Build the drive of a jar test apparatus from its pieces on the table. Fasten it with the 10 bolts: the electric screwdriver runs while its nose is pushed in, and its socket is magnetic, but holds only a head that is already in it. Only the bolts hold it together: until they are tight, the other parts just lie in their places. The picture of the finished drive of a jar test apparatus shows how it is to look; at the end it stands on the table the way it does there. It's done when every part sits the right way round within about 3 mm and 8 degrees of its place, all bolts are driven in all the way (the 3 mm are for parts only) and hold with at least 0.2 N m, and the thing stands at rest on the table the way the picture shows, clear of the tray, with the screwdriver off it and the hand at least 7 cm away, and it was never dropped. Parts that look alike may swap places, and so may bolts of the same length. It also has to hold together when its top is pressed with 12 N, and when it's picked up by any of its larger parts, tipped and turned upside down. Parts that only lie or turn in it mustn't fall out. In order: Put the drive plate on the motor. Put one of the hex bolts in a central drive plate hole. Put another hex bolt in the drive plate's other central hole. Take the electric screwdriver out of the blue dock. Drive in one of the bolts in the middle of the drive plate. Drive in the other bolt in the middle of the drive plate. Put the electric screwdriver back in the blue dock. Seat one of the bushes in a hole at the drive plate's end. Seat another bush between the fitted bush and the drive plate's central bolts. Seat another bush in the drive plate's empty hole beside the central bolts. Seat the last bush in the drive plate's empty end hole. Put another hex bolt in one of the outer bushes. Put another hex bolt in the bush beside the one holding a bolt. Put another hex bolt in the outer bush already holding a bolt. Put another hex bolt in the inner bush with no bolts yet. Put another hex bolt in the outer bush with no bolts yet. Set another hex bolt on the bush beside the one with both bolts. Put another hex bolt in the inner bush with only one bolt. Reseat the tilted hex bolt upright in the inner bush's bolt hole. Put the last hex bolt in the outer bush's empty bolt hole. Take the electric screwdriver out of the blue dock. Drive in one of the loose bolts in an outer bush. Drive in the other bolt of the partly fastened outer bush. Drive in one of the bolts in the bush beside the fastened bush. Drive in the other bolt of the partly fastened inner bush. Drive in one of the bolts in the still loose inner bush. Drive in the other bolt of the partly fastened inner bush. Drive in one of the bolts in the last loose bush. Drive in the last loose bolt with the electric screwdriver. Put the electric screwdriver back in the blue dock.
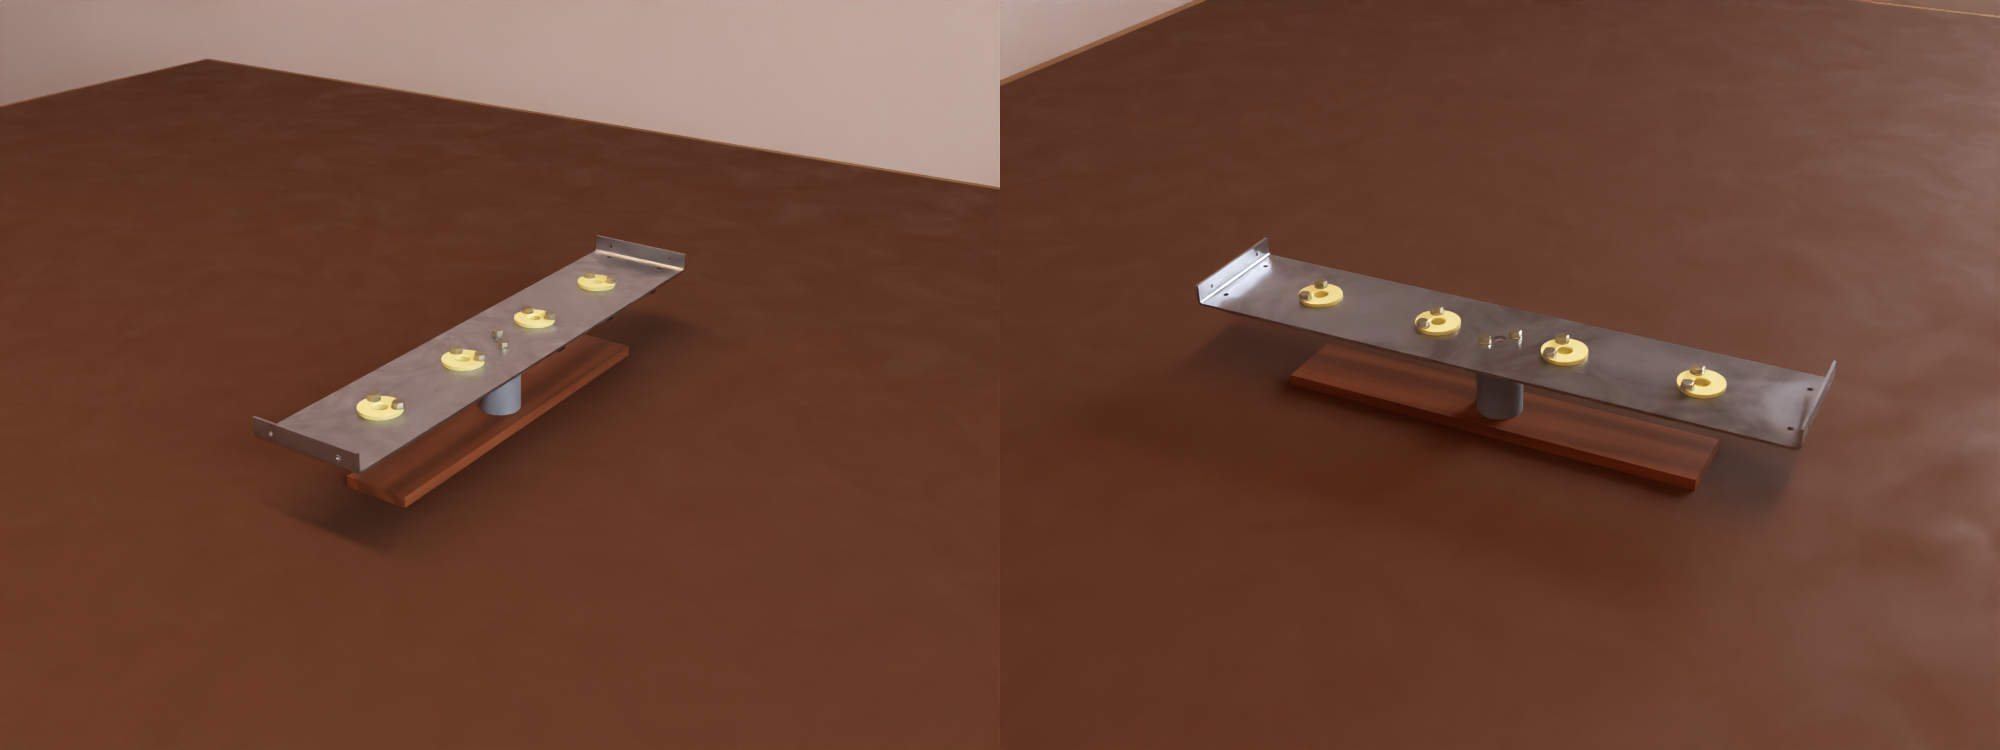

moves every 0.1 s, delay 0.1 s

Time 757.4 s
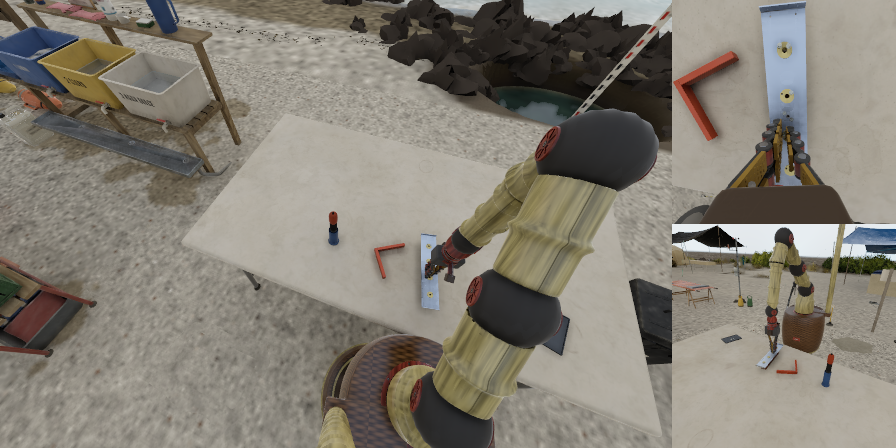C558 R588728340494600503598507482006e582557313

hold
hold
R499500498499500501500
R499500498496500501500
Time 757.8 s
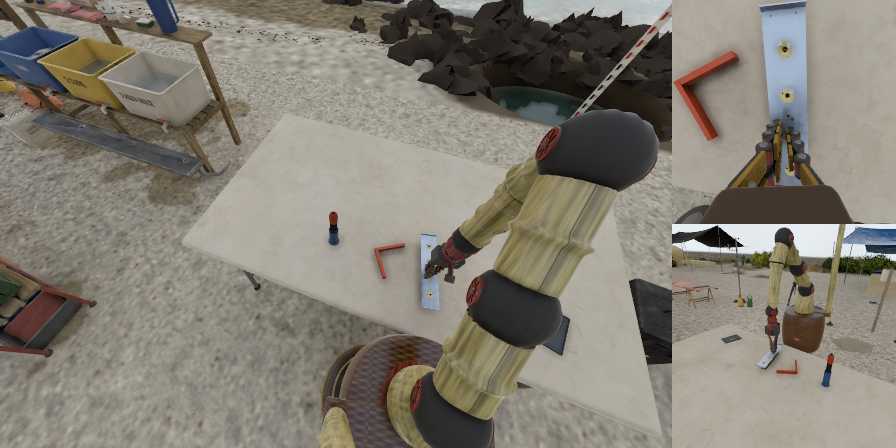C558 R588728340494600504598507482006e583557313

R499501500493500502500
R500501502491500502500
R500500501493500501500
R500499500
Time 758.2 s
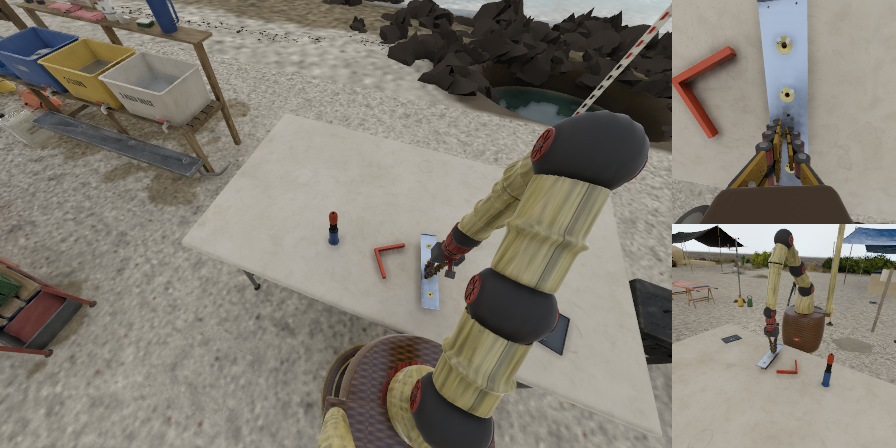C558 R588728340491599494598508481006e583559315

hold
hold
hold
hold
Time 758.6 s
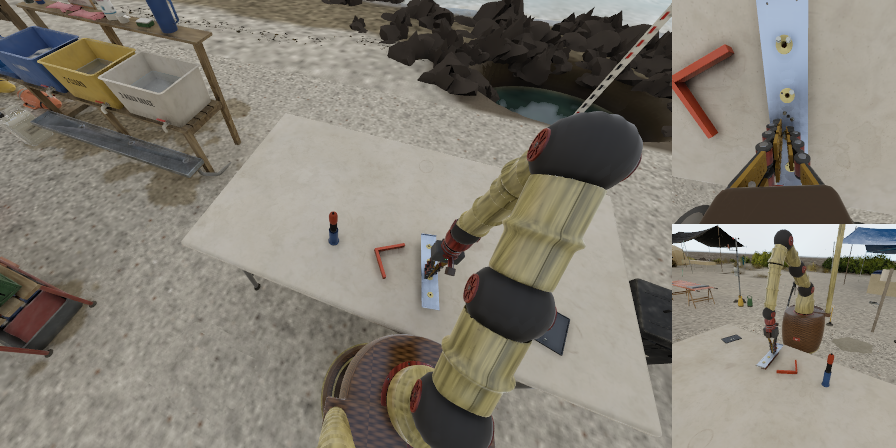C558 R588728340491599492598507481006e582559316

hold
hold
R499500500500500500514
R499500500500500500504
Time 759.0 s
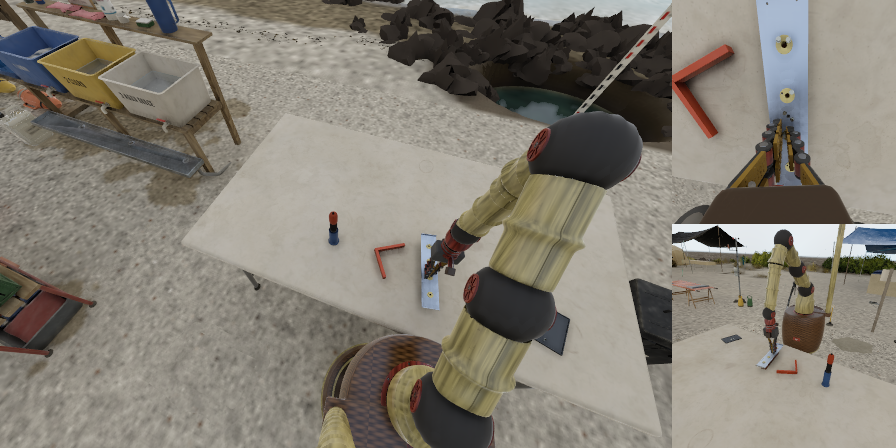C558 R588729340491599492598507481006e582559316

hold
hold
hold
hold
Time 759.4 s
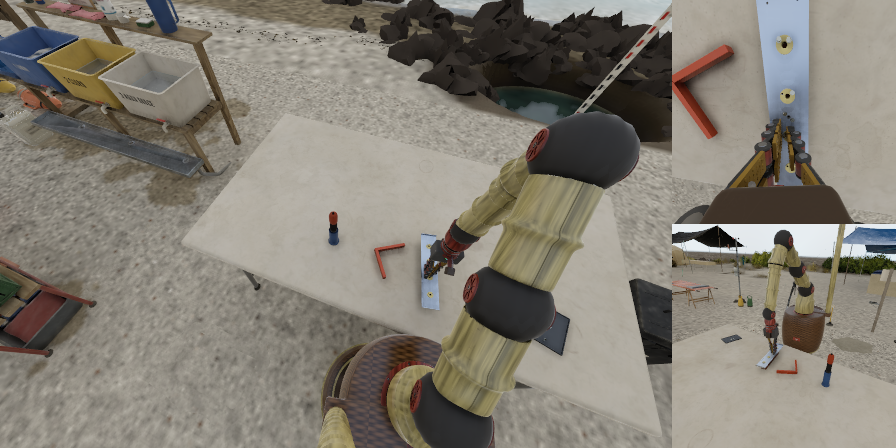C558 R588729340491599492598507481011e582560316

hold
hold
hold
hold
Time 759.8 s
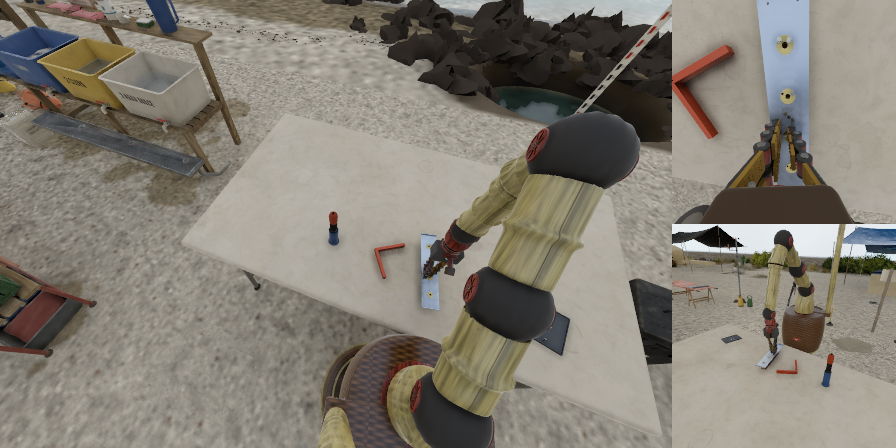C558 R588729340491599492598507481010e582560316

hold
hold
hold
hold
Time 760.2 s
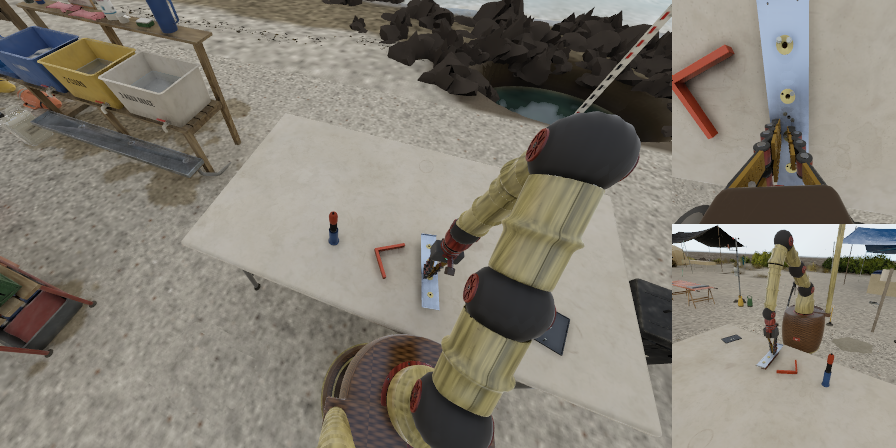C558 R588729340491599492598507481010e582560316

hold
hold
hold
hold
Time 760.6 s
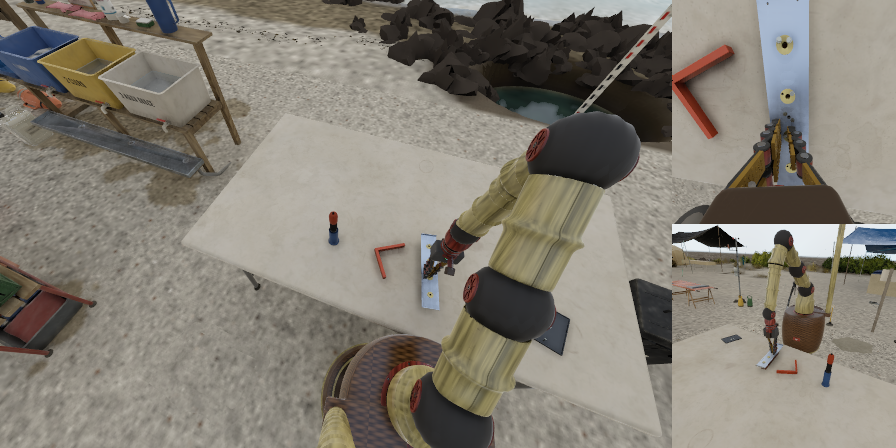C558 R588729340491599492598507481010e582560316

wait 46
R500496499
R500488499
R500482499
R499481499
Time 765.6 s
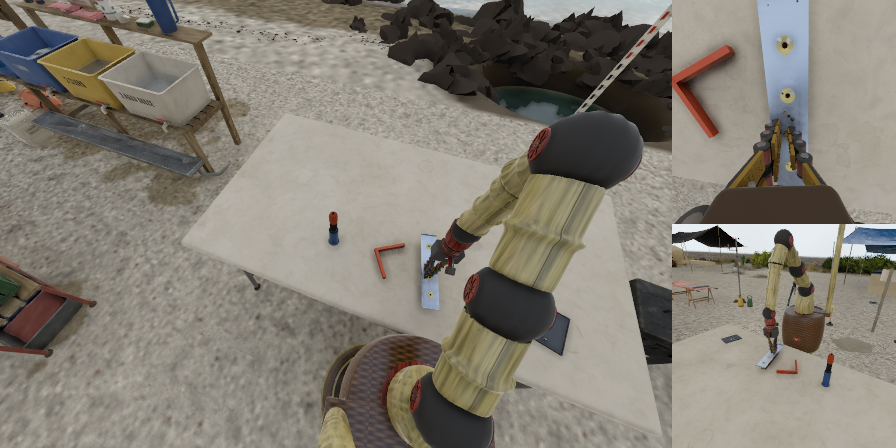C558 R588727340491599492598507481010e582558315

R499485499
R500492499
hold
hold
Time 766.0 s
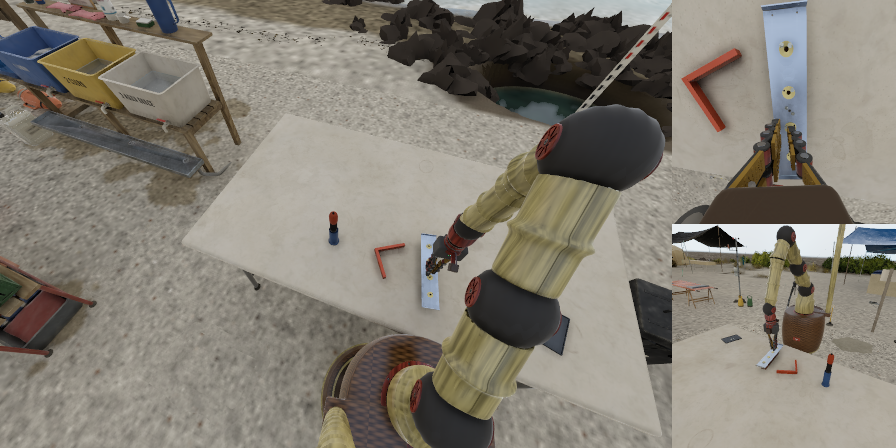C558 R588721340491599492598507481010e580554311

hold
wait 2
R499498499
hold
R500497499e498503498
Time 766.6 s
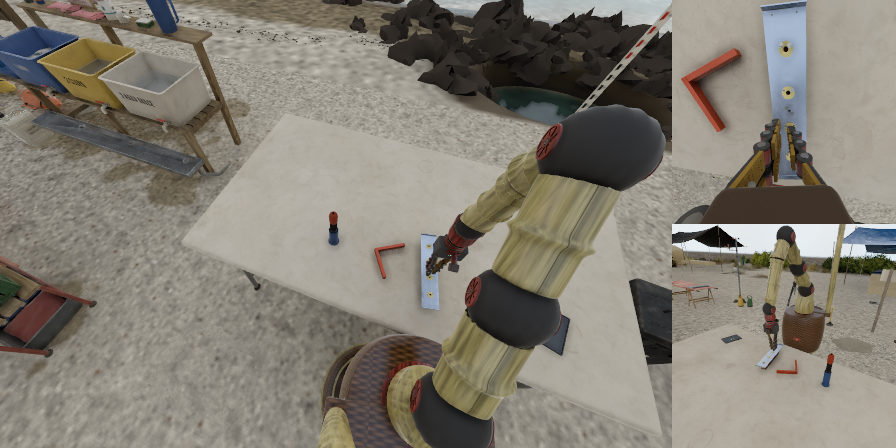C558 R588721340491599492598507481010e580554311

hold
R500498499e497506494
Re495507492
Re494509489
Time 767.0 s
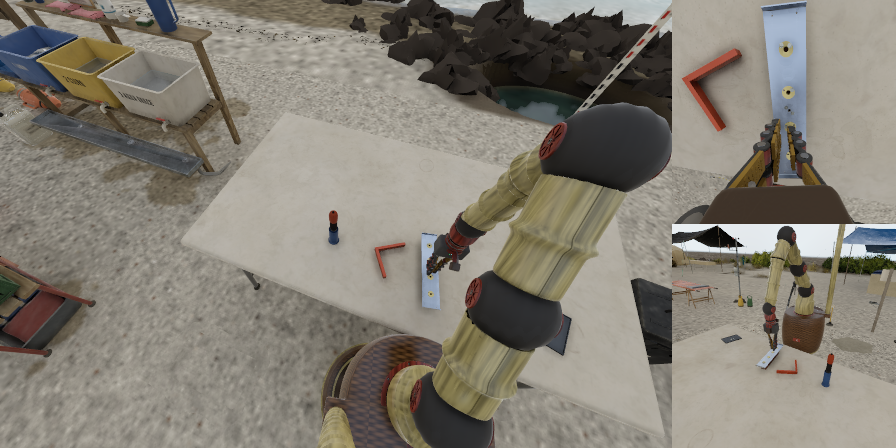C558 R588718341491599492598507481010e579552309

Re494508489
Re494510489
Re494510488
Re494511487
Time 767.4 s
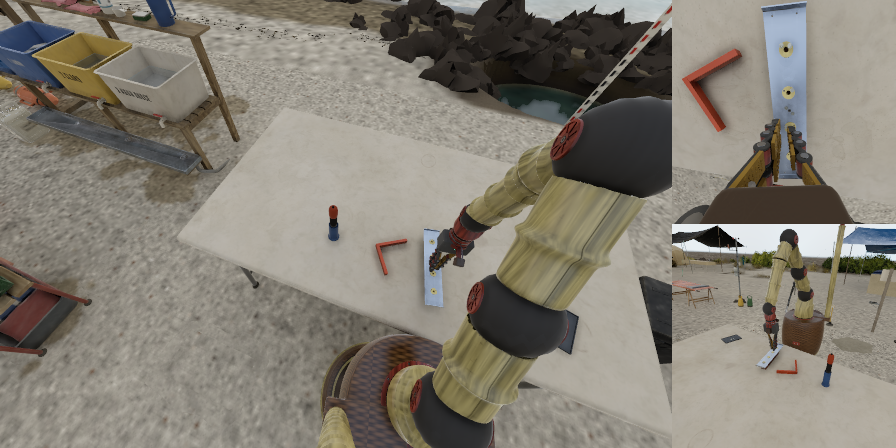C558 R588710340491599492598507481010e577547303

Re494512487
Re494512488
Re495512489
Re495512490
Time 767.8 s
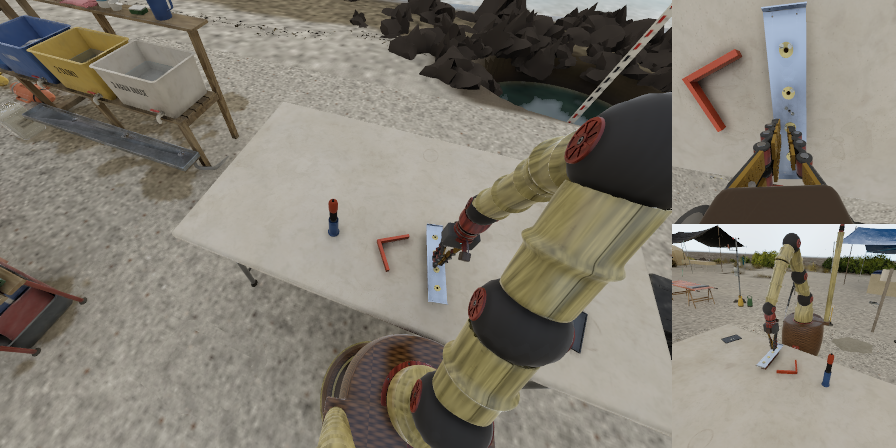C558 R588701341491599492598507481010e574541296

Re496511491
Re496510493
R500500499e497509496
hold
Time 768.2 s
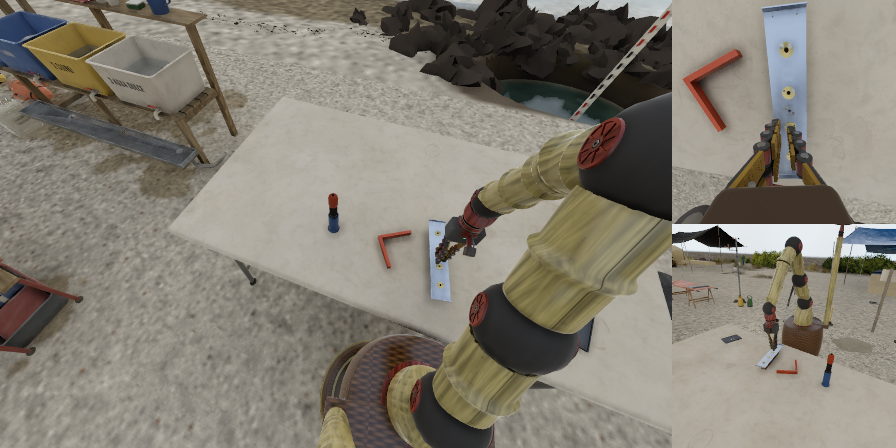C558 R588693341491599492598507481010e572538291

Re499506500
hold
hold
hold
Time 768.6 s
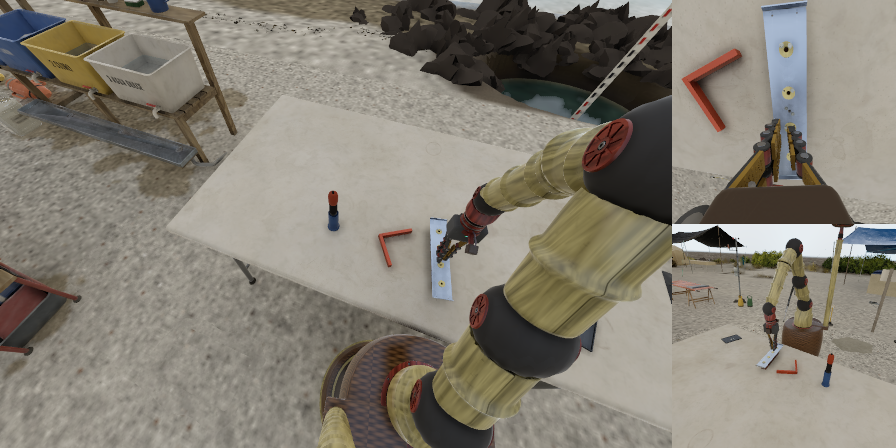C558 R588691341491599492598507481010e571537289

hold
hold
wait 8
R500496499500500500504
R501488498
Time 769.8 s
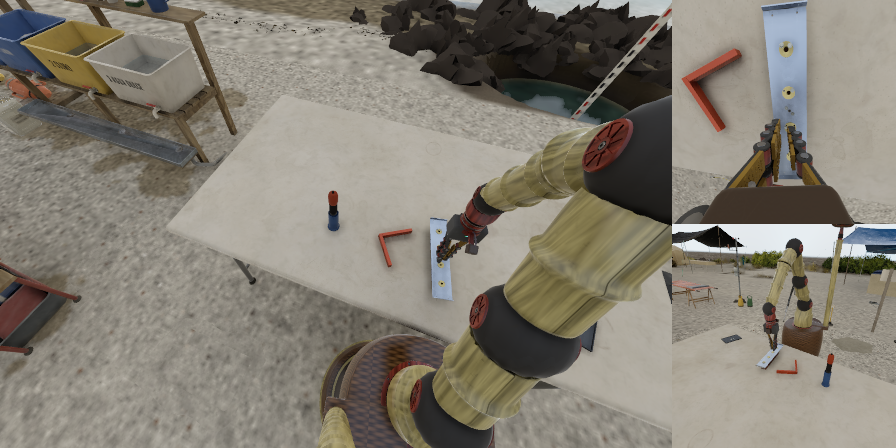C558 R588691341491599492598507481010e571537289

R506482495500502500500
R517484489500505499500
R529491483500508499500
R539497479500510498500
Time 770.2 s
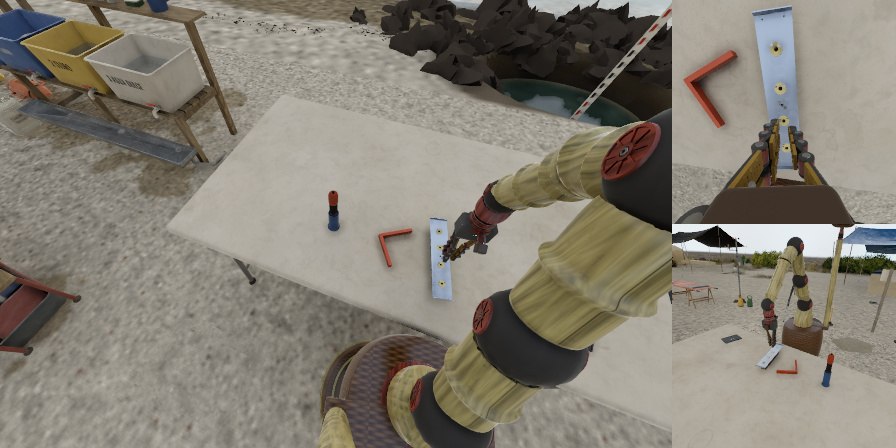C558 R593685338491599492597507477014e571534285

R543502476500511498500
R546504473500511498500
R548505471500512497500
R548505470500512497500
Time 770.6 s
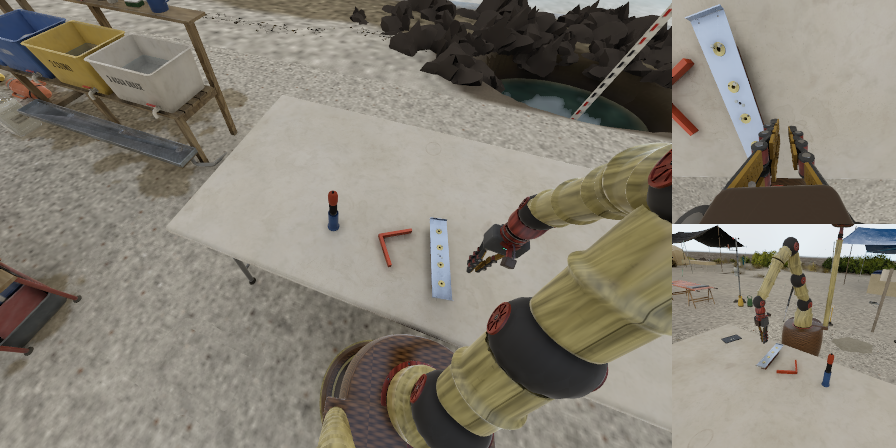C558 R612687328492600494592505461014e578534280

R548506471500512497500
R548507472499512497500
R547508472499513497500
R545508471500513497500
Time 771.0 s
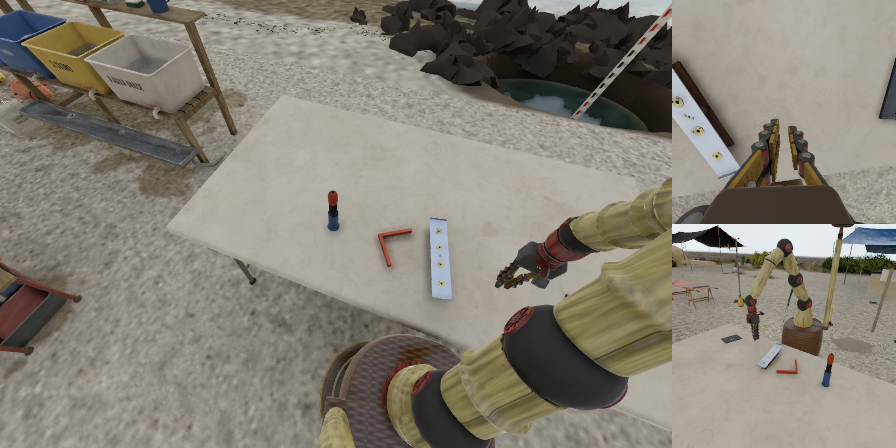C558 R632690317494600496584503445014e589537277

R545508471500512497500
R547507470500512497500
R549506471500512497500
R549507472500512497500
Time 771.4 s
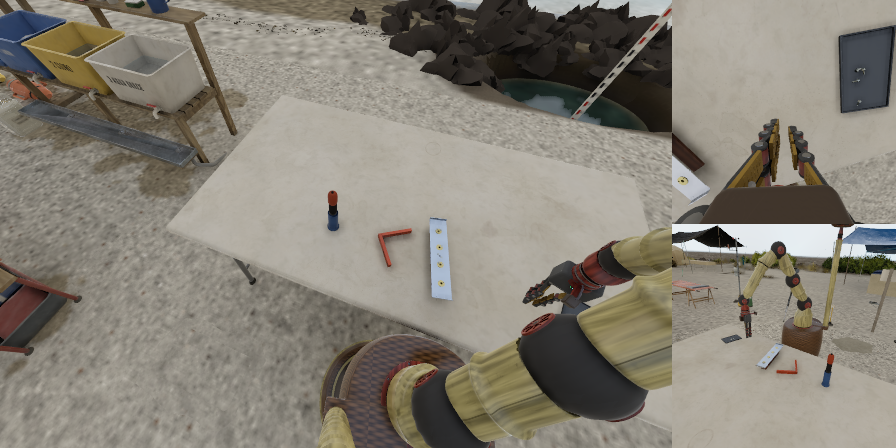C558 R652694305495600498572502431014e600540273

R547508473500512497500
R543509474500512497500
R538509476500511498500
R533510479500509498500
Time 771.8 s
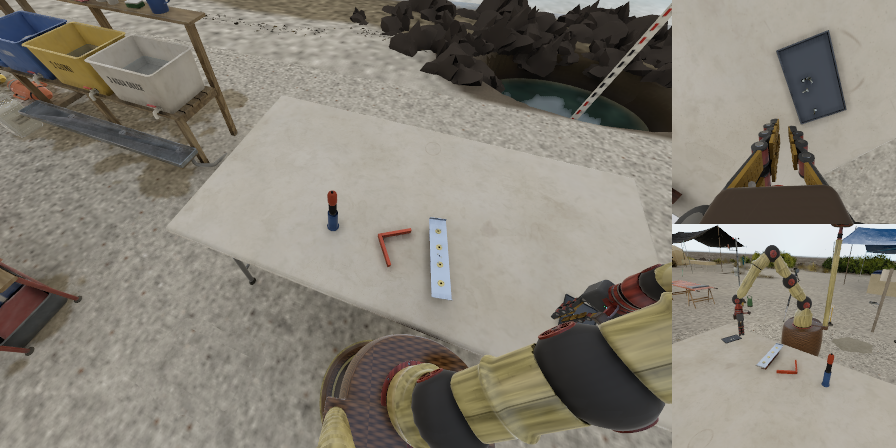C558 R672698294497600499559501419014e611546268

R529512483500508498500
R522515487500506498500
R516516491500504498500
R508514496
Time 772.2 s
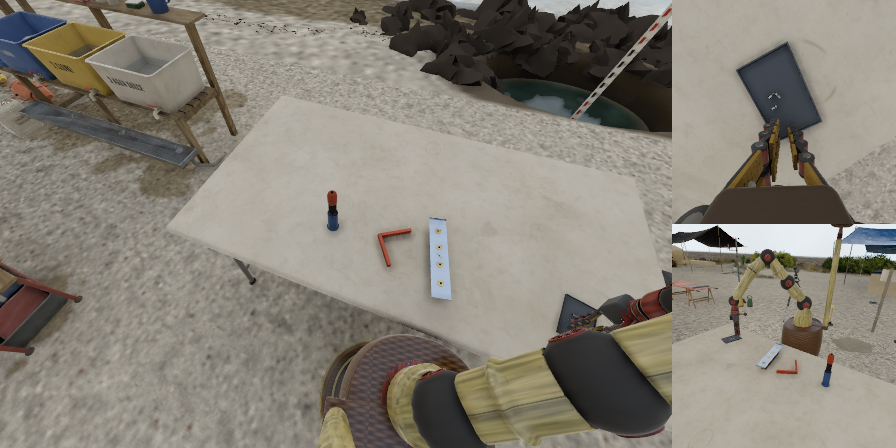C558 R683704288498600500550501413014e620552266

R502511498
hold
R499500499
hold
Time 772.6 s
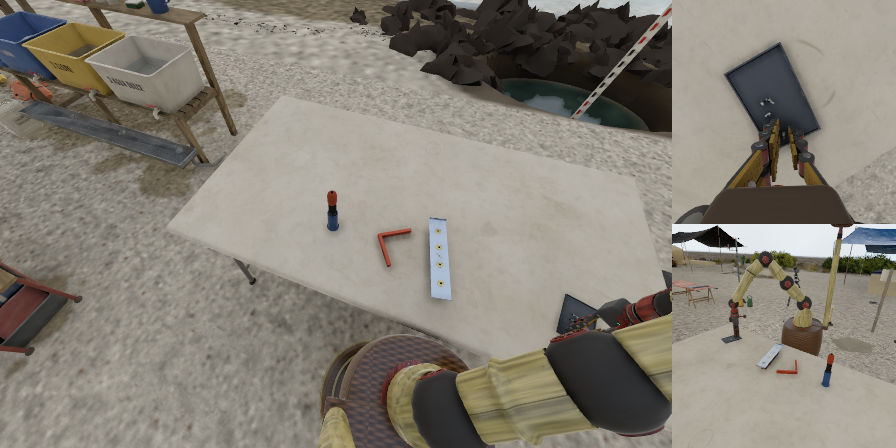C558 R685708288499600500549500413014e624556266

hold
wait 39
R499500499
R498502499501499500500
R498503499
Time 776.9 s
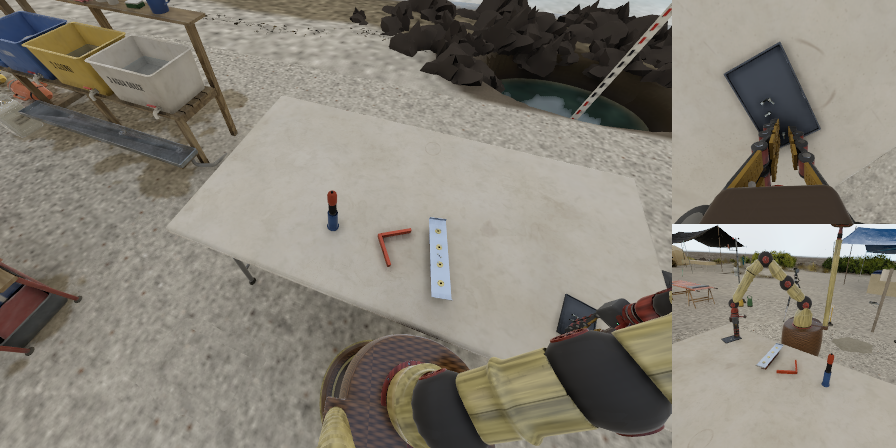C558 R685709288499600500550500413014e624556266

R499503499
hold
hold
R499498500500500500493
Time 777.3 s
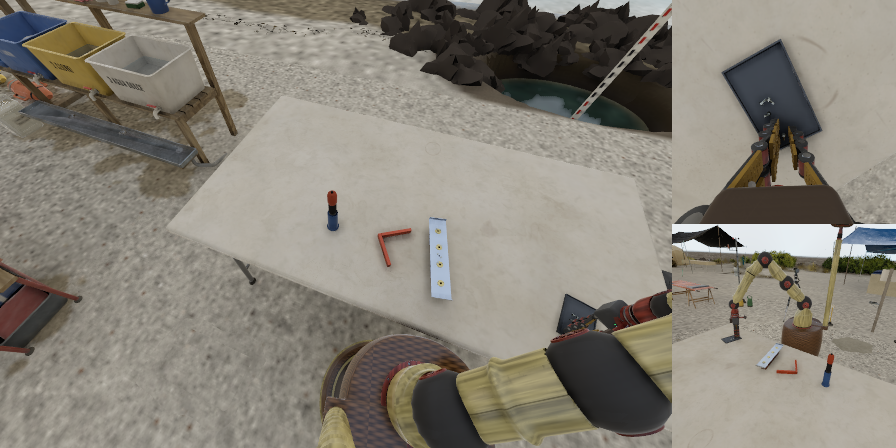C558 R685710287499600500550501413014e625557266

hold
hold
hold
hold
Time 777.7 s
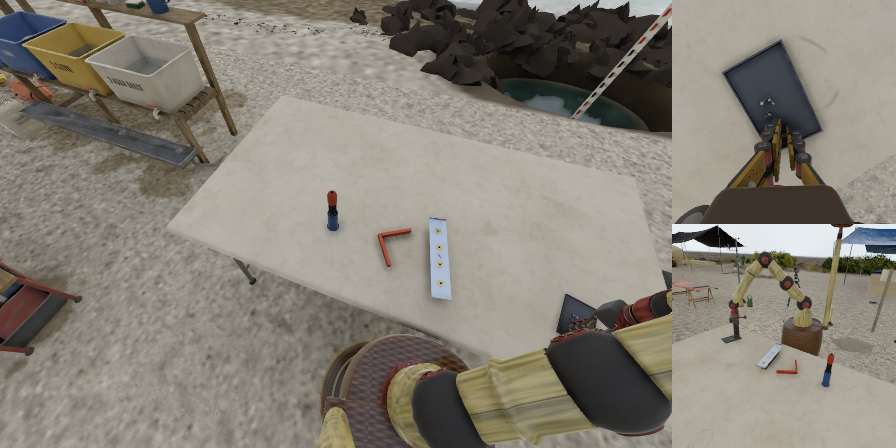C558 R685710288499600500550501413007e625557266

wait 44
R500492501500498500500
R501486503500495500500
R502487508500490500500
R503492513500485500500
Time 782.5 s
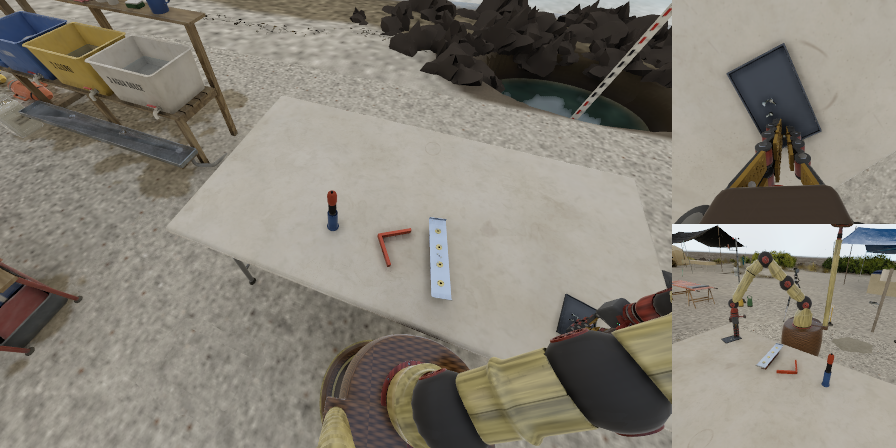C558 R685708288499600500553501415006e624556266

R504496516500482500500
R504497516500482500500
R504498516500482500500
R505497516500482500500
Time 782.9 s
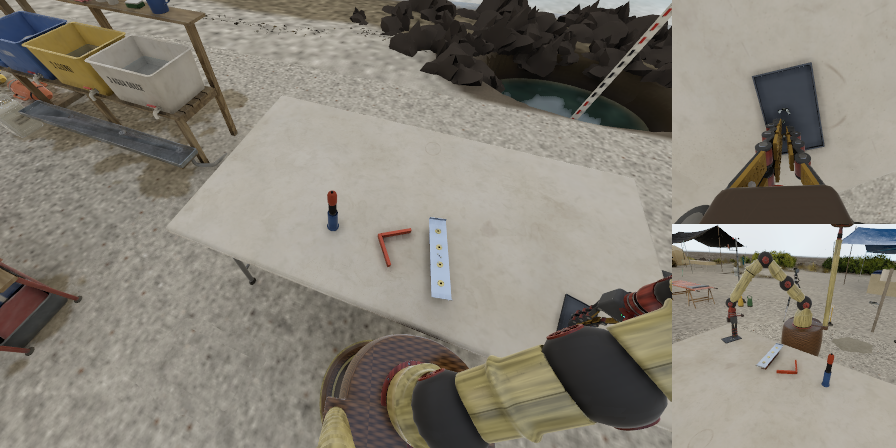C558 R687706294499600500572500430006e624557269

R505497517501482499500
R504498517501482499500
R503498516500482500500
R503498516500482500500
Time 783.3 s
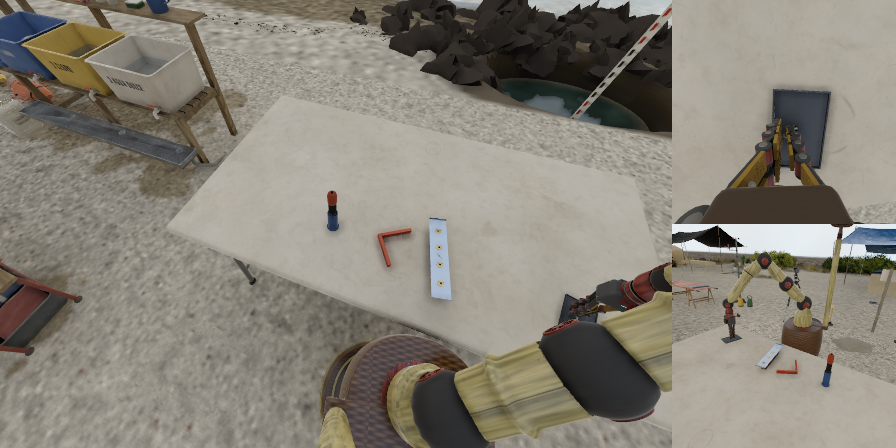C558 R689706302500600500588500452006e624559273

R504498516501482500500
R504498516501482500500
R505498516500482500500
R504498516500482500500
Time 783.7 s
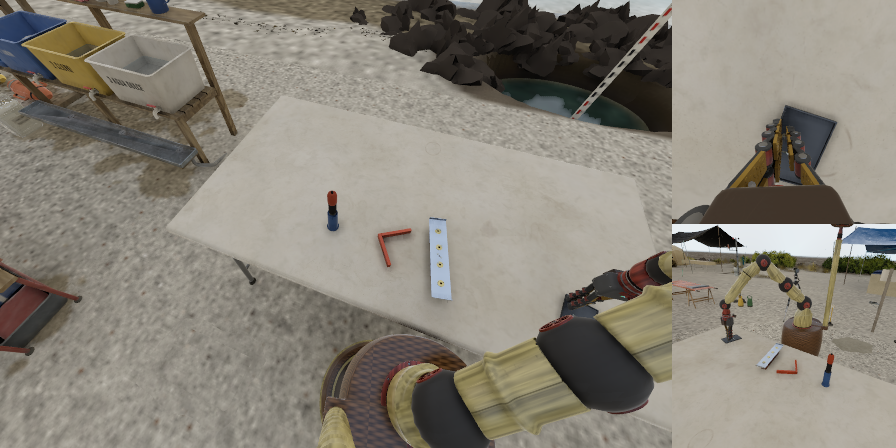C558 R691706309499600500597501477006e625561277

R504499515500483499500
R504500514501483499500
R503501512501486500500
R502503509500490500500
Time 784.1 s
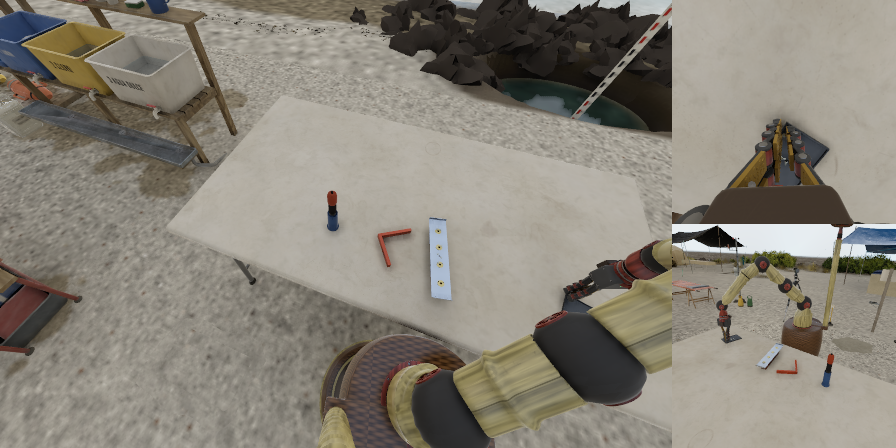C558 R693706315500600499600500503006e626564280

R501504505500494500500
R500505502
hold
R499500499
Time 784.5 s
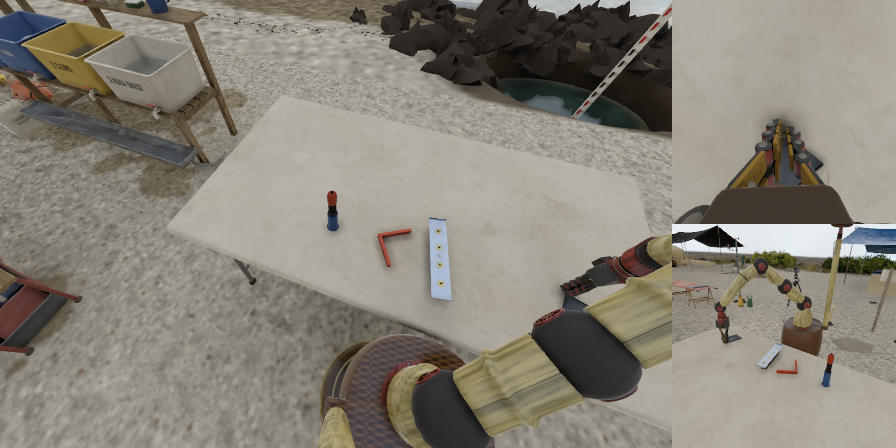C558 R694708318499600499599501514006e627566282

hold
hold
R499498499
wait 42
R499498499500500500503
hold
